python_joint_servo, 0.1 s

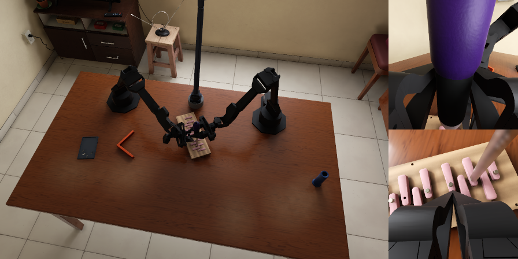R joints 54 33 88 42 43 100, 303 28 29, -15 57 -81, 96 28 1, 0. L joints 56 13 128 -1 -50 1, 343 35 167, 54 -84 -3, -84 -54 0, 29. Camera 1114 200 1395, -54 -10 -83, -18 98 -1
right.servo_j([0.948, 0.573, 1.538, 0.738, 0.744, 1.747])
right.gripper.move(0.000)
left.servo_j([0.986, 0.234, 2.231, -0.026, -0.868, 0.013])
left.gripper.move(0.029)

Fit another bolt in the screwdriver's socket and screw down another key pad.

left.gripper.move(0.019)
